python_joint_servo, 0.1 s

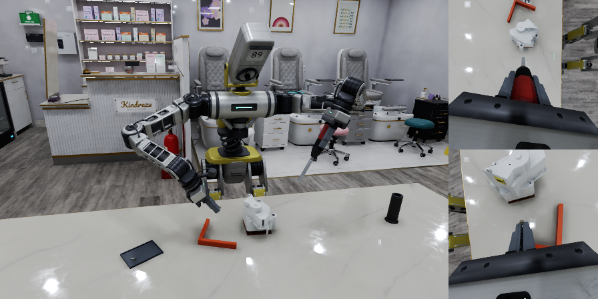R joints 60 58 -74 96 -73 62 -58, 443 -183 95, 0 61 -80, 100 -8 -6, 3. L joints 97 50 -75 92 -67 93 123, 464 182 329, 0 -42 -91, -97 22 -10, 33. Torso joints 393. Base. Camera 1327 -342 645, -92 19 -34, 20 98 1
right.servo_j([1.051, 1.012, -1.287, 1.675, -1.275, 1.086, -1.014])
right.gripper.move(0.003)
left.servo_j([1.696, 0.874, -1.311, 1.597, -1.163, 1.618, 2.142])
left.gripper.move(0.033)
torso.move(0.393)
base.move(0.000, 0.000, 0.000)

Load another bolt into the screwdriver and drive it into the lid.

right.servo_j([1.062, 0.999, -1.270, 1.719, -1.278, 1.081, -1.043])
right.gripper.move(0.000)
left.servo_j([1.645, 0.831, -1.286, 1.666, -1.175, 1.520, 2.062])
left.gripper.move(0.023)
